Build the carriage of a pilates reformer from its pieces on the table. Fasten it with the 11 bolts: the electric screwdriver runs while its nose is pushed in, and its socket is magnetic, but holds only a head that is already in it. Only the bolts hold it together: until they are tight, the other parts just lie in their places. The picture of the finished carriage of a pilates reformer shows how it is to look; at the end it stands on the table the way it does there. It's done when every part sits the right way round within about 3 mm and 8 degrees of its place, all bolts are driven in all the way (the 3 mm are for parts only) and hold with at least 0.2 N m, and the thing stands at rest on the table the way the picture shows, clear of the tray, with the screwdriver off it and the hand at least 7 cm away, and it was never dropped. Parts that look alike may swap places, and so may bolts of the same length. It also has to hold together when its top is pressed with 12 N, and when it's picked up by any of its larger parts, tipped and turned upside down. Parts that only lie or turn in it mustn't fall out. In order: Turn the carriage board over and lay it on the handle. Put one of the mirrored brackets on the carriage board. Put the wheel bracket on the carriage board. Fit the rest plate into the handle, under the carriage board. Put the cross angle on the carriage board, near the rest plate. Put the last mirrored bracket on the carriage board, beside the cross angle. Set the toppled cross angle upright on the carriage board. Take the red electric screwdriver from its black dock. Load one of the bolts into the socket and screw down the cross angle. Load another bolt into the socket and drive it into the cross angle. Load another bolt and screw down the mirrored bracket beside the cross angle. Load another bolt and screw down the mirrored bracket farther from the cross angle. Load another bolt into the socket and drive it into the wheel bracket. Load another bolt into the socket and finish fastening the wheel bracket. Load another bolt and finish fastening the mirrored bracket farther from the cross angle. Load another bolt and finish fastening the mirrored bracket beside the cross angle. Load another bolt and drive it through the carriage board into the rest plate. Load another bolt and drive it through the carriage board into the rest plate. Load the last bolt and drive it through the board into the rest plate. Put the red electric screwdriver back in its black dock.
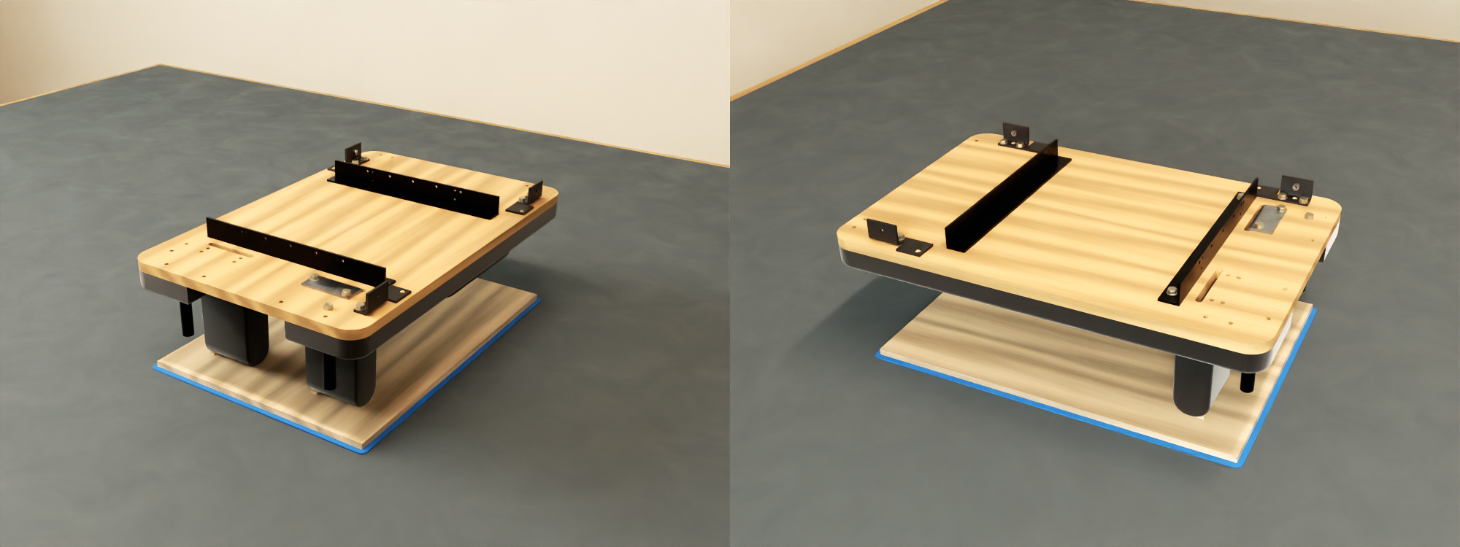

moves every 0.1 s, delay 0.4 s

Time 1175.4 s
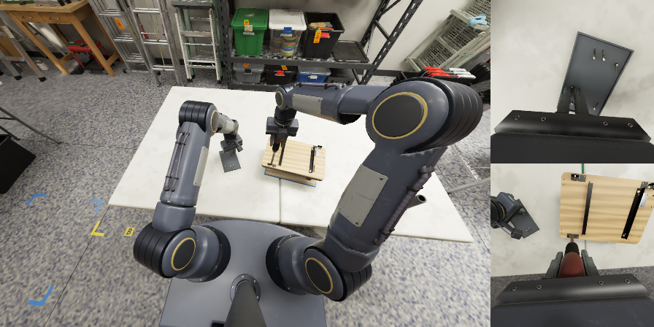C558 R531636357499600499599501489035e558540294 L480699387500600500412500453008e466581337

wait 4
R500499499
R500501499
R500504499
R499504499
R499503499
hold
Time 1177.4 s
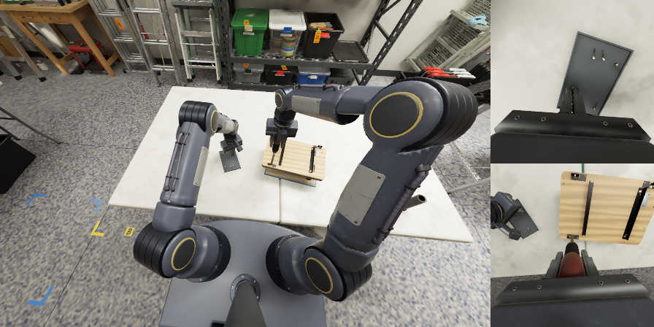C558 R532638357499600499599501489035e558541295 L480699388500600500412500453002e466581337

hold
R500503498
hold
R500504498
R500503499
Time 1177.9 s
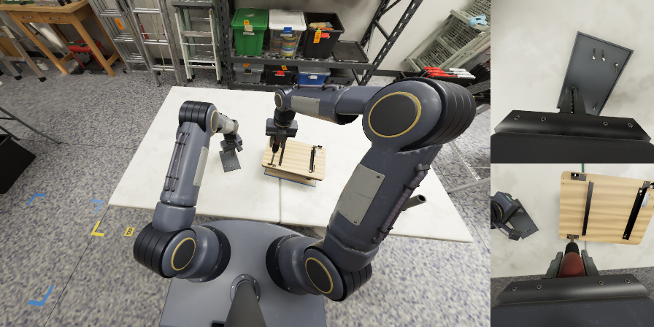C558 R531639357499600499599500489035e558541295 L480699388500600500412500453002e466581337

R500503499
hold
hold
hold
hold
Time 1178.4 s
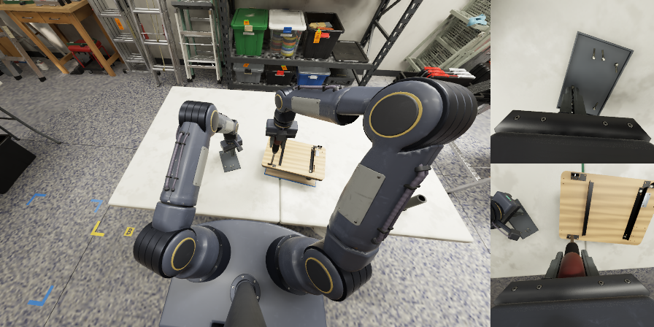C558 R532639357499600499599501489035e558541295 L480699388500600500412500453002e466581337

hold
hold
hold
R499504499 L500498499
L501491498499499498500
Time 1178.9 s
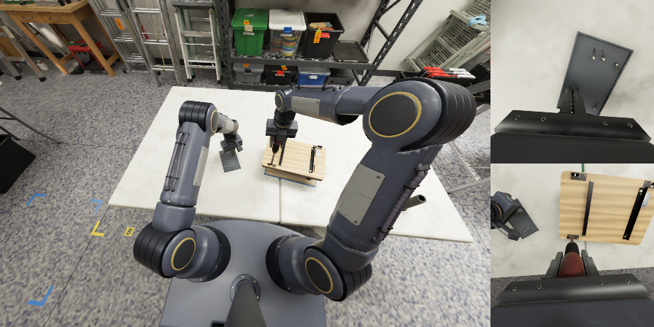C558 R532639357499600499599501489035e558541295 L480699388500600500412500453002e466581337

L503484496497497495500
L507481492494494490500
L511482486490490485500
L514483481485487479500
R500504499 L516484478483485475500
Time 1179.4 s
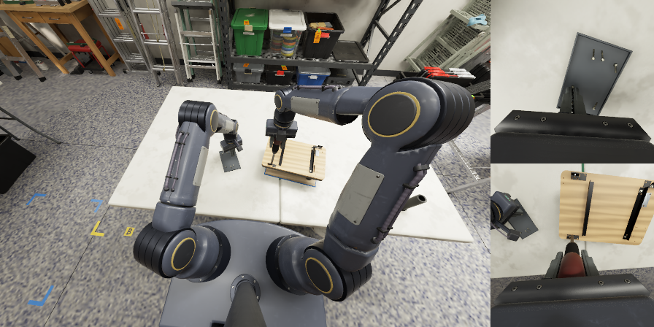C558 R532639357499600499599500489035e558541295 L480698387500600500412500453002e466581337

L517484477482483472500
L518483477481482471500
L518483479481483472500
L518483480481483472500
L518483479482483472500
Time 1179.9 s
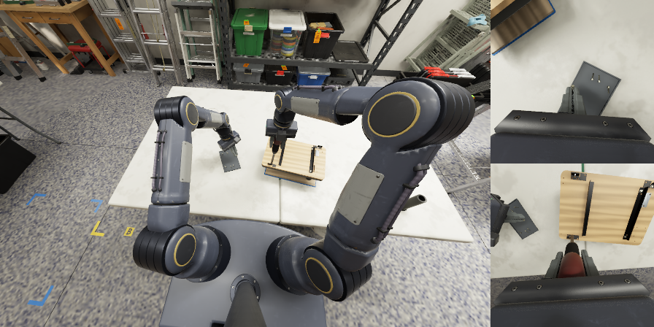C558 R531639357499600499599500489035e558541295 L486688380532593483425514435002e449578337

L516481480482483472500
R500503498 L514481482483483473500
L512482483483484474500
R500504498 L510485486486487478500
L508489491490490484500
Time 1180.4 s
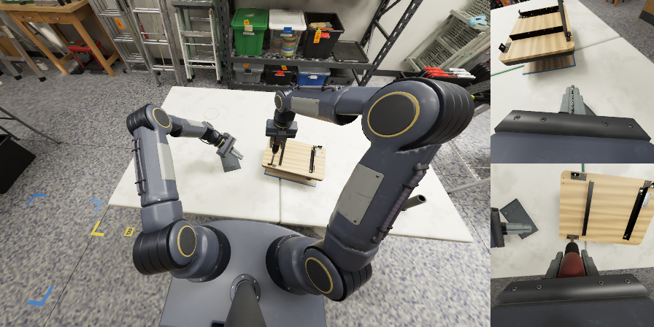C558 R532640357499600499599500489035e558541295 L496680369579556475459517410002e427588337

L505494495495495492500
hold
hold
R500504499 L500500499500500500500
hold
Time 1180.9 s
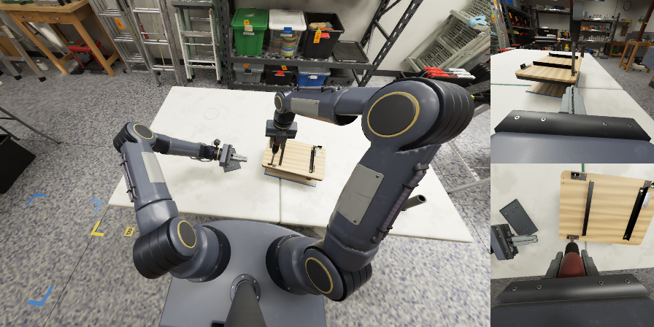C558 R532640357500600499599500489035e558541295 L502671362599513489489502401002e411602333

hold
hold
R501503498
hold
hold
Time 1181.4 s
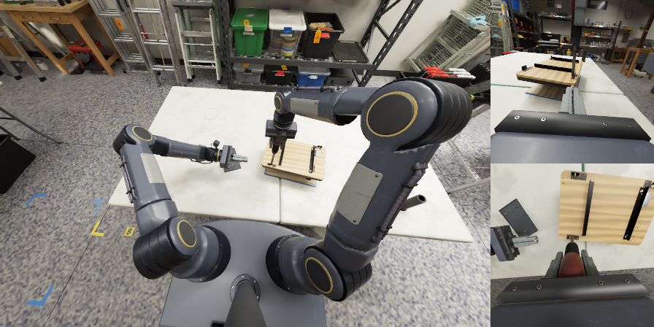C558 R532640357500600499599500489035e558541296 L502671361599510490490500400002e410603333

R500504498
hold
hold
hold
hold
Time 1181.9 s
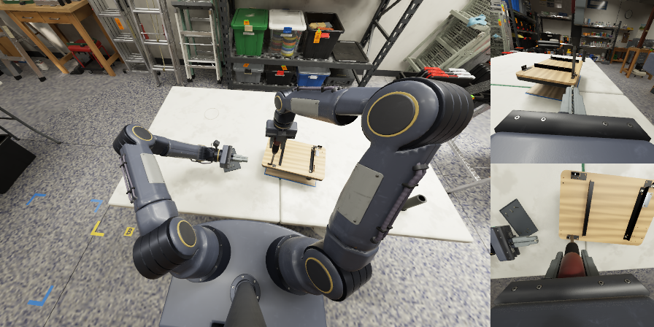C558 R532640357499600499599501489035e558541296 L502671361599510490490500401002e410603333

hold
hold
R501501499
R501499499500500501500
R508499499500500507500
R516499499499500514500 L501499499
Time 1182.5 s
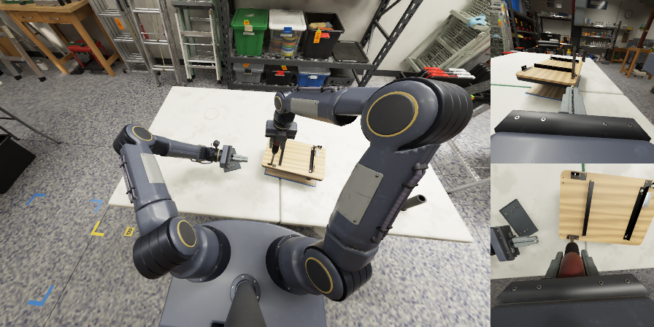C558 R532640357500600499599500489035e558541296 L502671361599510490490500401002e410603333

R524503500498500521500
R528506502498500524500
R528508502499500524500
R525509501499501523500
R516506500500501515500
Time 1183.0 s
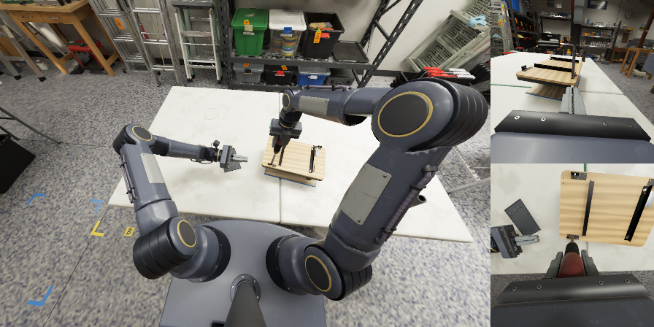C558 R535640357490599498599510489035e564541294 L502671361599510490490500401002e410603333

R508502499501500508500
R501493499501500501500
R498485499501500498500
R494482499501500495500
R492484499500500493500
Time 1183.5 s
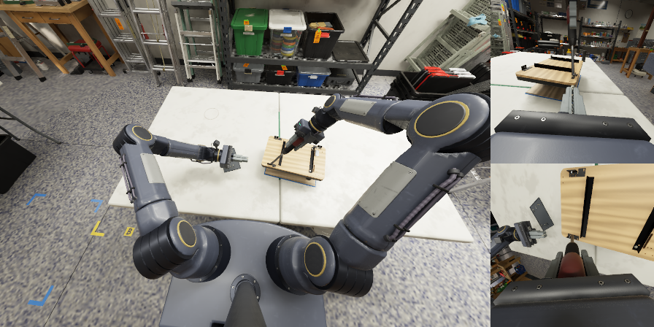C558 R548643358452587495587548488035e583549295 L502671361599511490490500400002e410603333

R486486500500500492500
R480487501501500491500
R473489501501500490500
R467491501501500489500
R461492503501500489500
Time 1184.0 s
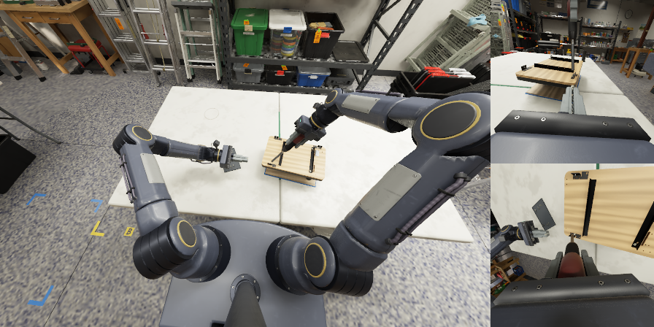C558 R547638358455589497589545489035e581546293 L502671361599510490490500401002e410603333

R458491504501500490500
R456491504501500490500
R458492503501500490500
R460493503501500490500
R462493504501500491500
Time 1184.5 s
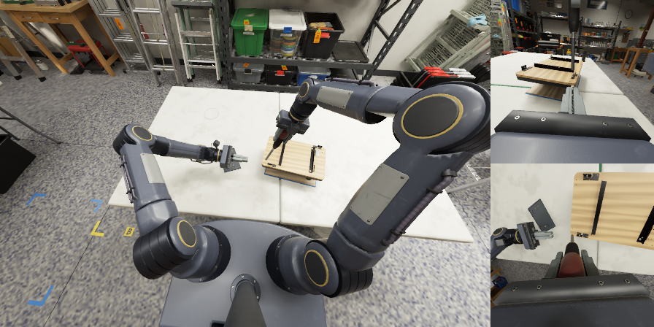C558 R532633360474596497596526489035e569542294 L502671361599510490490500401002e410603333

R467494503501500492500
R474495502501500493500
R485497500501500496500
R494498499
hold
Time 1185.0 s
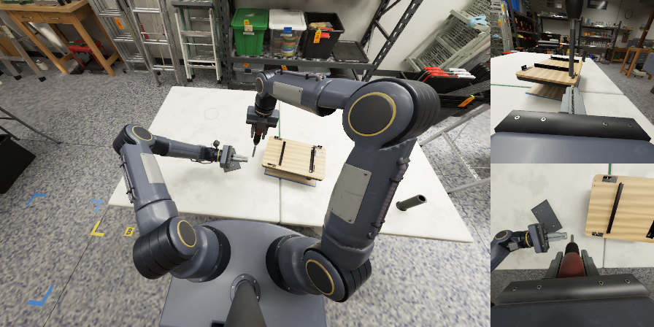C558 R511629362491600498599509489035e550543299 L502671361599510490490500401002e410603333

hold
hold
hold
hold
hold
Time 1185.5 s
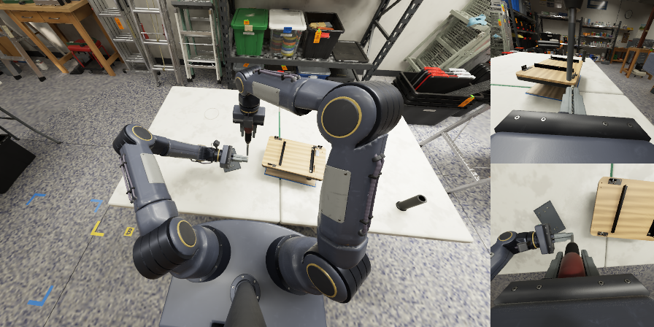C558 R502628363499600499599501489035e543545301 L502671361599510490490500401002e410603333

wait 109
L500497503
L499494507
L500492506
L501492502
L501492500
L500493499
L501493498
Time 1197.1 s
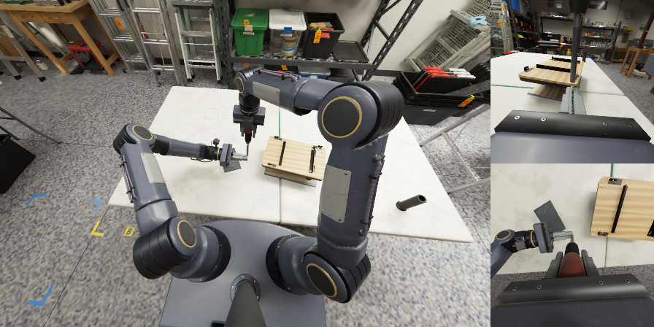C558 R502628363499600499599501489035e543545301 L502669363599511490490500401002e411602333

L501492498
L501493498
hold
R501503499500500499500 L501496499
hold
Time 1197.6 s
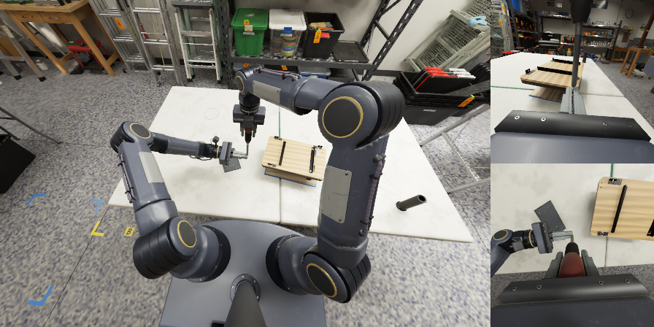C558 R502627363499600499599501489035e543545300 L502667363599511490490500400002e411599333

hold
L501499499
hold
L500499499
R501501498
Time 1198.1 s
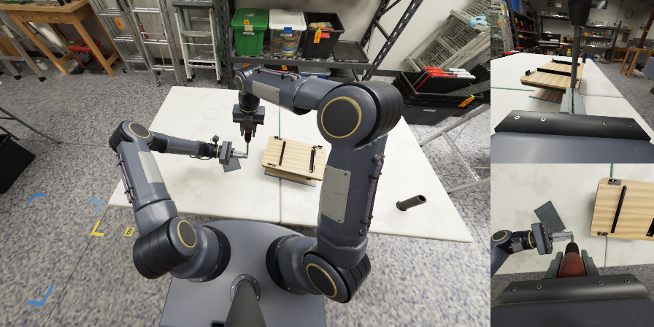C558 R502627363499600499599501489035e543545300 L502666363599511490490500401001e410598332

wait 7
L501498499500500499514
hold
hold
hold
hold
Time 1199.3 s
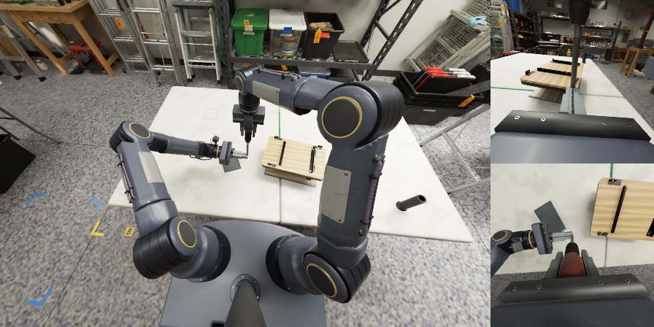C558 R502627363499600499599501489035e543545300 L502666363599511490490500401002e410599332

hold
L499500499
R502498500 L494499500500501502500
R505498503 L487497501501502504500
R512499508 L482494504503506508500
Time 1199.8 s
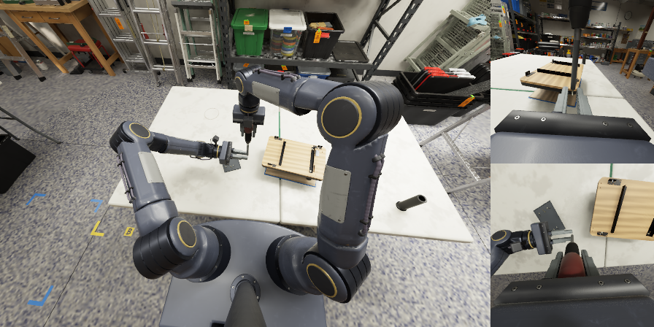C558 R502628363499600499599501489035e543545301 L502666363599510490490500401016e410599332

R519500514 L481493508504510514500
R527500520 L482494512506514521500
R533498524 L484498514508517527500
R537497527 L484504516510518529500
R537498530 L482510519512517530500
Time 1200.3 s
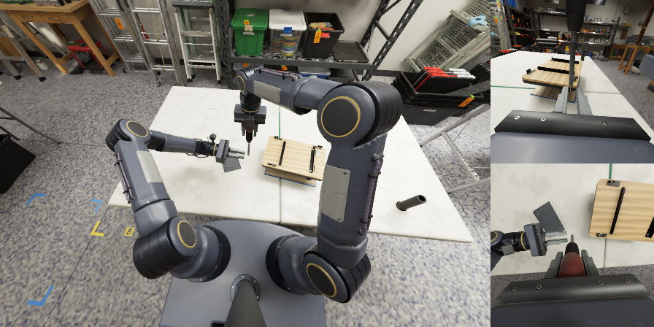C558 R504628365499600499599501489035e543545301 L497665364598516486486501401016e411595332

R538499532 L480516521514516531500
R537499531 L480519521516516531500
R537498530 L479525520518515530500
R534499528 L479529520520514528494
R530502524 L479535522521514526500
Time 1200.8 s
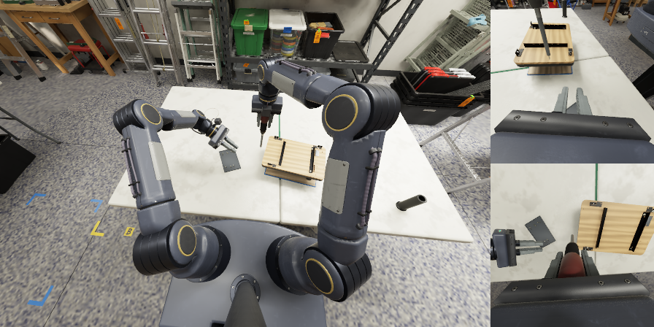C558 R518628377499600499599501489035e549551308 L488665372577556468460503408016e428579334

R524506519 L482539522520513523500
R516509513 L485539519518510519500
R508510507 L488534514515508515500
R502505502 L493521507509505509500
hold
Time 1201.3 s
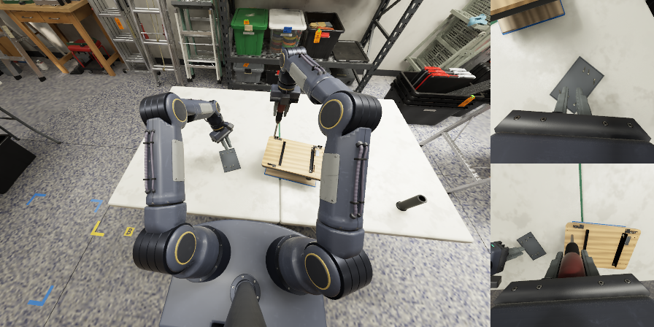C558 R537629393499600499599501490035e553562318 L477677383528594478436501423015e447575335

hold
hold
hold
hold
R500499498
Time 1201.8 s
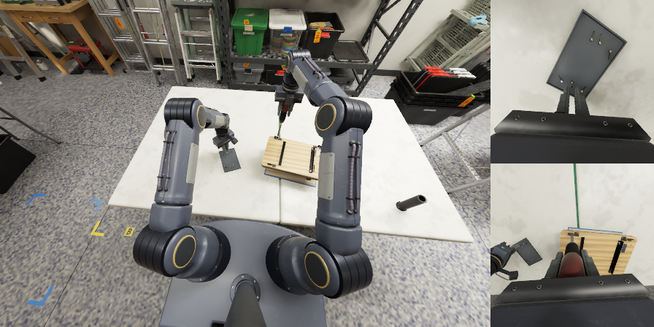C558 R543633398499600499599501490035e554567321 L470693391500600500425500434009e458579336

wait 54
R500499498 L500502499
R500501495 L499506499
R500502495 L498509499500499500500
R500501496 L498510499
R500501498 L499509499501499500500
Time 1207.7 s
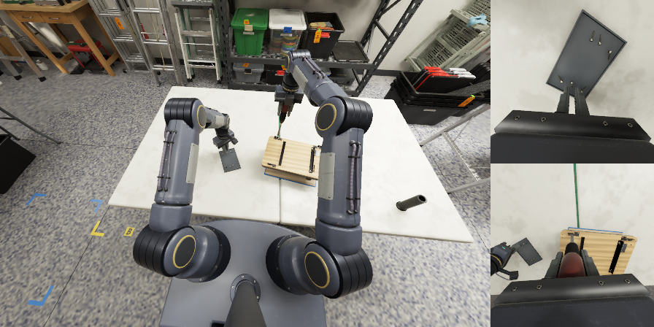C558 R543633398499600499599501490035e554567321 L471693391500600500425500434009e458579337

R500501498 L500506499
R500502498 L501503499
R500501498
R500501498
R500501498 L500500499
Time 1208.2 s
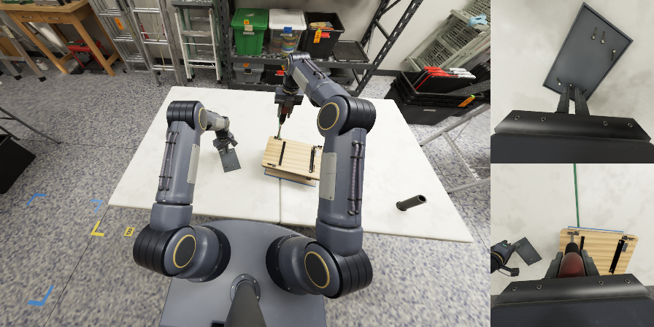C558 R543634397499600499599501489035e555566320 L470697391500600500426500433009e458582338

hold
R500501499
R500502499 L500500499500500500491
hold
hold
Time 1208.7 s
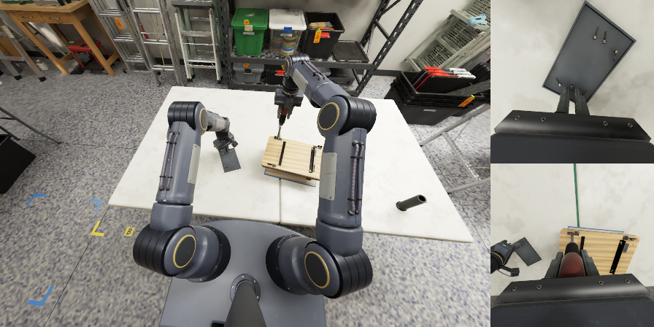C558 R543636397499600499599501489035e555566320 L470699391500600501426500433009e458583338

hold
hold
hold
hold
hold
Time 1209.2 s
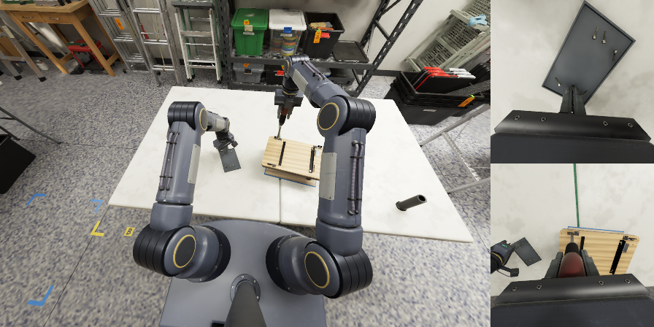C558 R543636397499600499599501489035e555566321 L470699391500600500426500433001e458583338

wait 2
R500499498
R500502499
R500504499
R500505499
R500504498
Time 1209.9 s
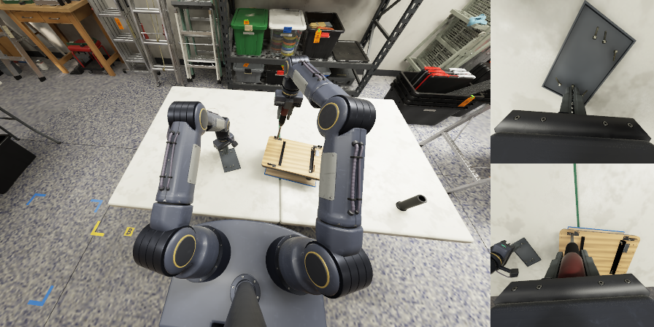C558 R543637397499600499599501489035e555566320 L470699391500600500426500433002e458583338

hold
hold
hold
hold
R500504499
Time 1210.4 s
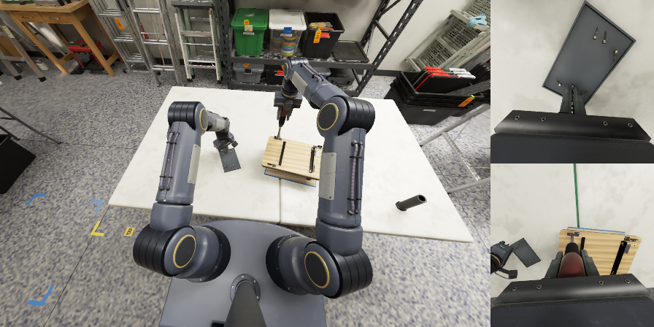C558 R543638397500600500599500489035e555566321 L470699391500600500426500433002e458583338

hold
R500504499
hold
R499504498
hold
